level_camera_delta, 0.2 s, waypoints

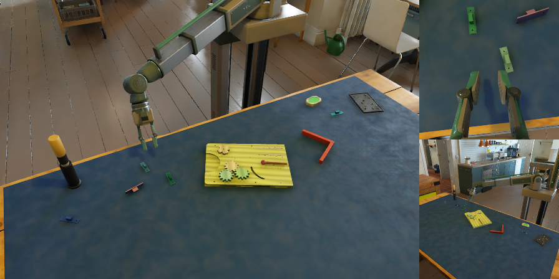R -228 805 852, 18 86 -48, -93 -1 -37, 28. Base. Camera 872, 0 67 74, 100 0 0

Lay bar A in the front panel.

R504497498517427514500
